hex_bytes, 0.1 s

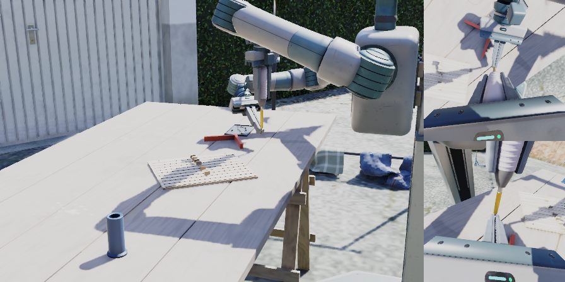R 171 549 1932, 29 50 -81, -94 0 -34, 1. L 175 417 1919, 0 100 0, 78 0 62, 35. Base. Camera 618, 0 29 96, 100 2 0

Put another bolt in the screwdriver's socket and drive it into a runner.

800800800800800800FFF7FA8018038007FA681FFF800800800
